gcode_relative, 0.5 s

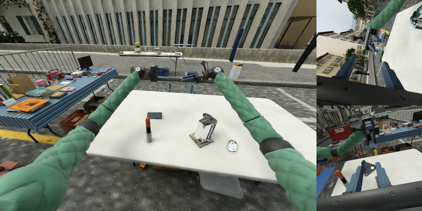R 901 -68 405, 0 97 -25, 100 1 3, 30. L 918 57 431, 1 -100 0, 0 0 -100, 61. Base. Camera 155 13 677, 82 12 -56, 14 -99 0

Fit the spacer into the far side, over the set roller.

T1 G91 G1 X-72.7 Y-79.5 Z-59.4 A-34.5 B-4.7 C11.0 S0.0
T2 G91 G1 X-0.2 Y-0.9 Z0.2
M100 (base) 0.0 0.0 0.1
